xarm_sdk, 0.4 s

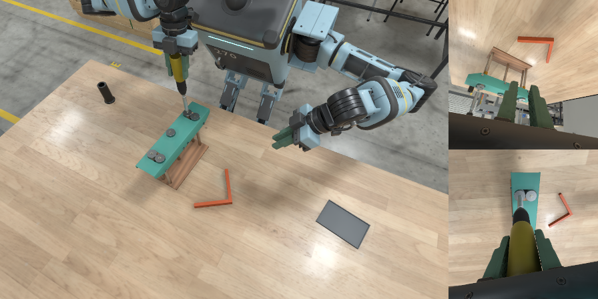R 423 -44 361, 21 4 -98, -17 99 0, 35. L 454 289 265, 23 -61 -76, 94 34 1, 17. Base. Camera 904 369 901, -47 -27 -84, -46 89 -2
right.set_servo_cartesian([422.8, -44.2, 361.0, 179.8, 12.6, -170.3])
right.set_gripper_position(267)
left.set_servo_cartesian([453.8, 289.4, 265.1, 179.1, 40.7, 109.3])
left.set_gripper_position(132)
base.move(0.0, 0.0, 0.0)

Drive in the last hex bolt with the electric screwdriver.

right.set_servo_cartesian([423.8, -44.0, 353.0, 179.8, 12.6, -170.3])
right.set_gripper_position(120)
left.set_servo_cartesian([453.6, 289.3, 265.2, 179.1, 40.7, 109.3])
base.move(0.0, 0.1, 0.0)
